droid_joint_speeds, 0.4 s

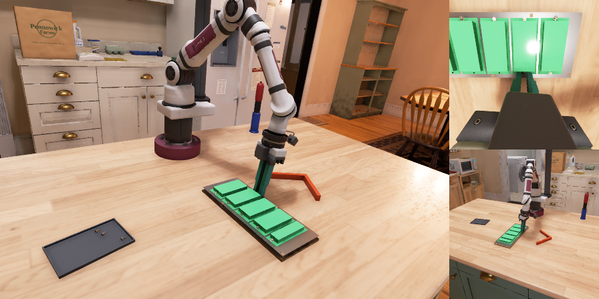R joints -14 43 105 -26 41 110, 392 58 28, 0 -16 -99, -100 7 -2, 11. Camera 863 -447 431, -73 56 -39, 58 81 9

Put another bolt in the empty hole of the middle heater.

[0.04, -0.13, 0.02, 0.00, 0.11, -0.11, 0.86]
